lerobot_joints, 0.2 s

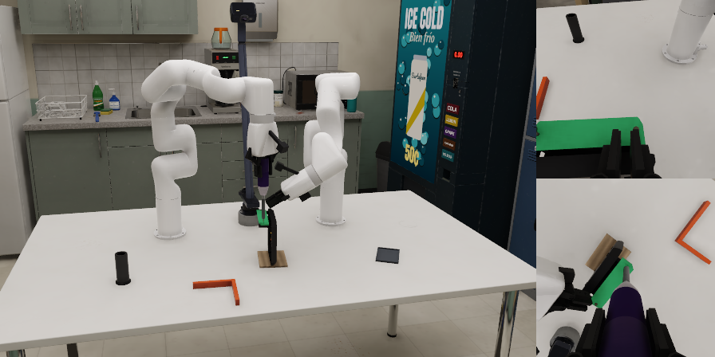R joints 22 -4 16 102 2 80 8, 421 -37 346, 2 2 -100, 49 -87 -1, 35. L joints 13 -15 12 150 76 60 -127, 331 19 204, -16 -82 -54, -98 19 0, 8. Camera 1999 -380 785, -94 21 -28, 22 98 0
{"right_j1.pos": 22.0, "right_j2.pos": -4.3, "right_j3.pos": 16.2, "right_j4.pos": 102.5, "right_j5.pos": 1.7, "right_j6.pos": 80.0, "right_j7.pos": 8.4, "right_grip.pos": 40, "left_j1.pos": 12.9, "left_j2.pos": -14.8, "left_j3.pos": 12.3, "left_j4.pos": 149.6, "left_j5.pos": 75.9, "left_j6.pos": 60.3, "left_j7.pos": -126.8, "left_grip.pos": 9}

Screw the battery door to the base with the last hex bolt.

{"right_j1.pos": 22.0, "right_j2.pos": -4.5, "right_j3.pos": 16.2, "right_j4.pos": 102.7, "right_j5.pos": 1.7, "right_j6.pos": 79.9, "right_j7.pos": 8.4, "right_grip.pos": 0, "left_j1.pos": 12.9, "left_j2.pos": -14.8, "left_j3.pos": 12.3, "left_j4.pos": 149.6, "left_j5.pos": 75.9, "left_j6.pos": 60.3, "left_j7.pos": -126.8, "left_grip.pos": 10}
